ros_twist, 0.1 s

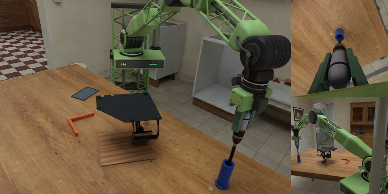R 1084 243 251, 0 0 -100, -30 95 0, 31. Base. Camera 1568 -140 643, -86 15 -48, 14 99 5

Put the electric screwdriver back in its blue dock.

twist: {linear: {x: 0.008, y: 0.007, z: -0.124}, angular: {x: 0.00, y: 0.00, z: 0.00}}
gripper: {position: 0.000}
cmd_vel: {linear: {x: 0.000, y: 0.000}, angular: {z: 0.00}}
